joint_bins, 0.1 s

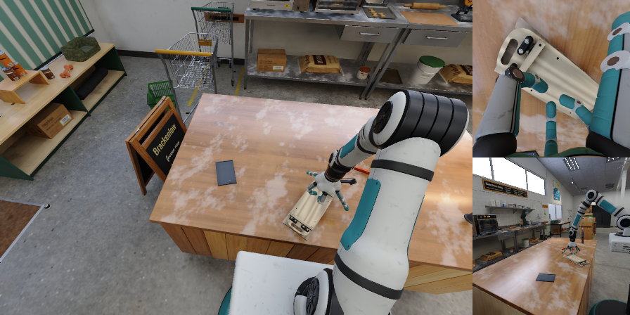R joints 14 42 113 0 25 -145, 521 -112 59, 0 0 -100, -66 75 0, 28, tips 0 -22 133, 113 -36 129, 13 18 133, -13 18 132, -110 -35 132. Torso joints 720. Base. Camera 17 197 900, 61 9 -78, 15 -99 0

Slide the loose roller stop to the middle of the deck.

129 131 120 127 134 151 45 128 128 128 128 128 128 128 128 128 128 128 128 127 127 127 128 128 128 128
